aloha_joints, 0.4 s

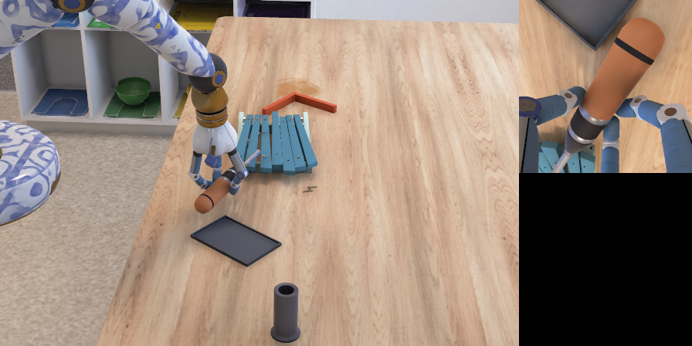R joints 18 51 40 103 -43 38 -109, 533 123 48, 5 10 -99, -89 45 0, 28, tips 0 -31 146, 11 13 141, -10 14 142. Torso joints 521. Base. Camera 732 -1375 903, -7 87 -48, 100 8 0
[0.311, 0.888, 0.703, 1.792, -0.751, 0.659, -1.894, 0.20, 0.000, -0.031, 0.146, 0.011, 0.013, 0.141, -0.010, 0.014, 0.142, 0.521, 0.000, 0.000, 0.000]

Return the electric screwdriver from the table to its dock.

[0.325, 0.864, 0.725, 1.796, -0.732, 0.682, -1.904, 0.09, 0.000, -0.005, 0.135, -0.001, -0.001, 0.132, 0.002, -0.002, 0.131, 0.521, 0.000, 0.000, 0.000]
